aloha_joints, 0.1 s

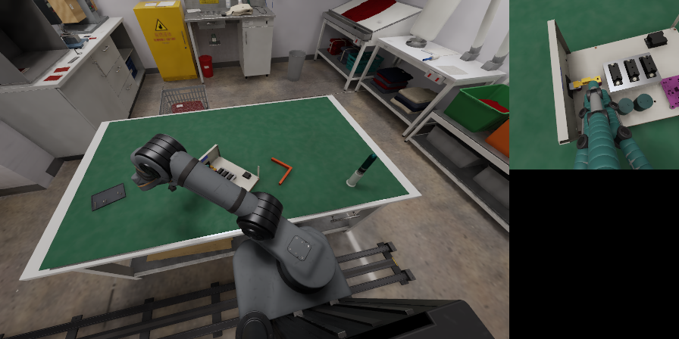R joints -39 -17 55 91 -77 74 92, 567 279 90, 52 -55 -66, -40 -83 38, 9. Torso joints 706. Base. Camera 12 153 771, 58 -13 -80, -22 -98 0
[-0.687, -0.288, 0.963, 1.595, -1.342, 1.285, 1.601, 0.07, 0.706, 0.000, 0.000, 0.000]

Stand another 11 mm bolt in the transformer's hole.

[-0.717, -0.293, 1.054, 1.548, -1.444, 1.388, 1.652, 0.05, 0.706, 0.000, 0.000, 0.000]
